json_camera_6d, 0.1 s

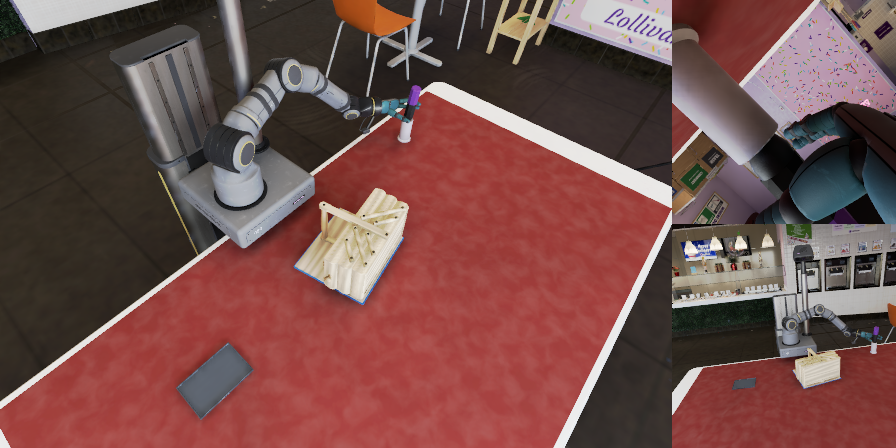R 262 -380 1356, 89 40 -23, 45 -68 58, 81, tips 13 -11 103, 18 89 104, 3 90 105. Base. Camera 946, 1 -61 -79
{"arm": {"position": [0.262, -0.380, 1.356], "rotation": [-0.080, 0.615, 0.784, 0.454, -0.678, 0.578], "gripper": 0.081, "thumb": [0.013, -0.011, 0.103], "index": [0.018, 0.089, 0.104], "middle": [0.003, 0.090, 0.105]}, "base": [0.000, 0.000, 0.000]}

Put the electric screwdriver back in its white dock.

{"arm": {"position": [0.226, -0.395, 1.367], "rotation": [-0.080, 0.615, 0.784, 0.456, -0.677, 0.578], "gripper": 0.081, "thumb": [0.012, -0.011, 0.103], "index": [0.018, 0.089, 0.104], "middle": [0.003, 0.090, 0.105]}, "base": [0.000, 0.000, 0.000]}
